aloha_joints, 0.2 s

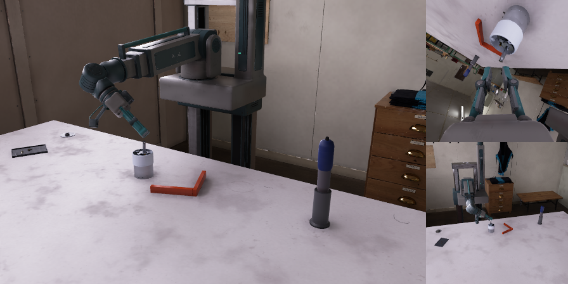R joints 3 84 30 28 50 -93 40, 545 148 136, -8 78 -62, -73 -47 -49, 22. Torso joints 605. Base. Camera 1387 972 515, -78 -53 -34, -56 83 0
[0.052, 1.460, 0.030, 0.028, 0.876, -1.622, 0.703, 0.23, 0.605, 0.000, 0.000, 0.000]

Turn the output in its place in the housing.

[0.010, 1.506, 0.028, 0.027, 0.752, -1.613, 0.604, 0.23, 0.605, 0.000, 0.000, 0.000]
